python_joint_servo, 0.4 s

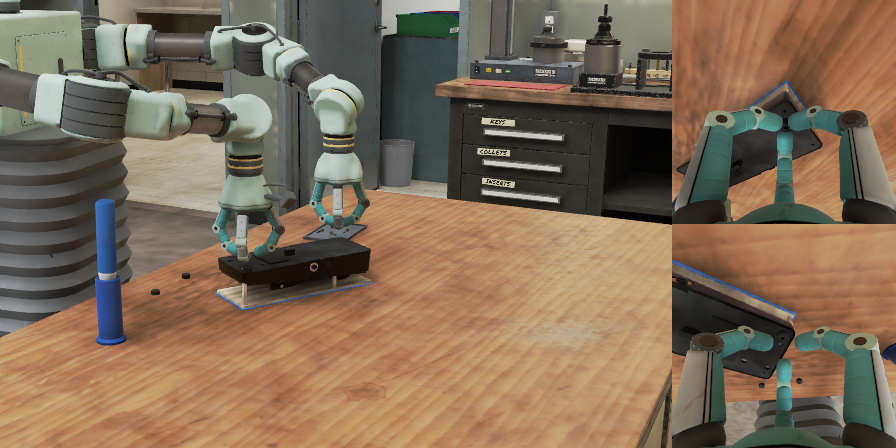R joints 85 19 -97 86 -124 97 -6, 531 -65 90, -1 0 -100, -71 -70 1, 28, tips 0 -22 132, 19 11 132, -19 11 132. L joints 92 20 -114 62 -101 83 60, 622 173 91, 0 0 -100, 71 71 0, 10, tips 0 14 132, 10 -5 131, -13 -6 132. Torso joints 349. Base. Camera 1161 -1546 576, -29 92 -26, 95 30 0
right.servo_j([1.478, 0.327, -1.698, 1.495, -2.163, 1.690, -0.113])
right.gripper.move(0.028)
right.move_thumb(0.000, -0.022, 0.132)
right.move_index(0.019, 0.011, 0.132)
right.move_middle(-0.019, 0.011, 0.132)
left.servo_j([1.613, 0.354, -1.991, 1.085, -1.758, 1.456, 1.050])
left.gripper.move(0.010)
left.move_thumb(0.000, 0.014, 0.132)
left.move_index(0.010, -0.005, 0.131)
left.move_middle(-0.013, -0.006, 0.132)
torso.move(0.349)
base.move(0.000, 0.000, 0.000)

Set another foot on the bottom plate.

right.move_thumb(0.000, -0.021, 0.133)
left.servo_j([1.594, 0.350, -1.992, 1.074, -1.761, 1.441, 1.052])
left.gripper.move(0.000)
left.move_thumb(0.000, 0.008, 0.128)
left.move_index(0.001, 0.000, 0.125)
left.move_middle(-0.005, -0.001, 0.126)
